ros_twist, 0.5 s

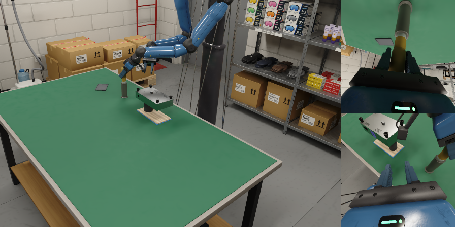R 409 -121 180, 59 58 -56, 72 -69 5, 36. L 563 -202 167, 29 -54 -79, 87 49 -2, 39. Base. Camera 1665 1482 965, -60 -64 -48, -75 67 3

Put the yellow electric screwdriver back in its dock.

right_twist: {linear: {x: 0.000, y: 0.000, z: 0.000}, angular: {x: 0.00, y: 0.00, z: 0.00}}
right_gripper: {position: 0.036}
left_twist: {linear: {x: 0.000, y: -0.001, z: -0.007}, angular: {x: 0.00, y: 0.00, z: 0.00}}
left_gripper: {position: 0.000}
cmd_vel: {linear: {x: 0.000, y: 0.000}, angular: {z: 0.000}}
